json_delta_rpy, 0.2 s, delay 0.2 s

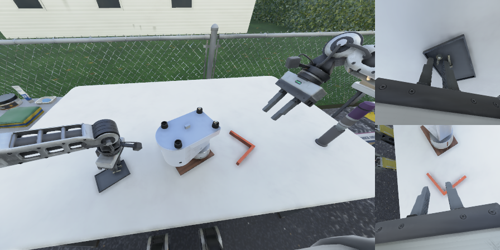R 415 -331 223, -6 50 -87, 99 11 0, 34. L 397 250 20, 4 26 -97, -99 15 0, 19. Base. Head -7 45. Camera 121 -9 494, 70 -8 -71, -12 -99 0

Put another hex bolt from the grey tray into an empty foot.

{"left": {"position": {"x": -0.6, "y": -4.9, "z": -2.1}}}
